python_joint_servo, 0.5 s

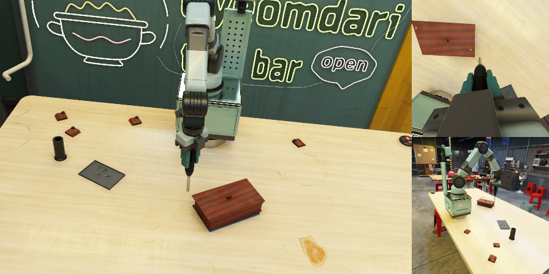R joints 12 30 12 108 -9 42 -39, 458 -50 999, 0 0 -100, 69 -72 -1, 29. Camera 1511 -35 1917, -79 2 -61, -4 99 9
arm.servo_j([0.214, 0.530, 0.216, 1.891, -0.154, 0.736, -0.674])
arm.gripper.move(0.029)

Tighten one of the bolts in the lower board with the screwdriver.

arm.servo_j([0.135, 0.554, 0.212, 1.892, -0.163, 0.711, -0.591])
arm.gripper.move(0.000)
